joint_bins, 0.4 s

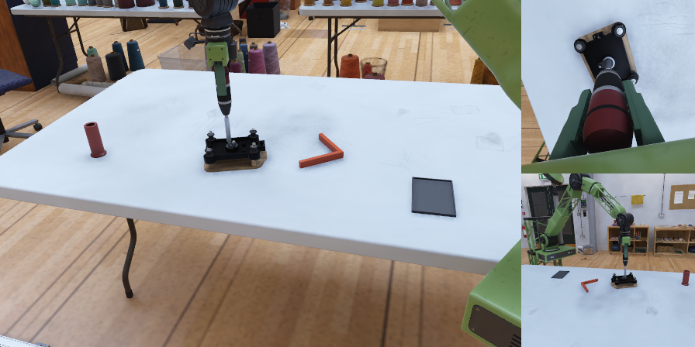R joints -4 43 87 1 48 -41, 951 72 206, 2 1 -100, 71 -71 1, 38. Torso joints 616. Base. Camera 1 750 653, 66 -54 -52, -67 -74 -7

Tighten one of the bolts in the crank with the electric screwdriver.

128 129 129 128 126 128 0 128 128 128 128
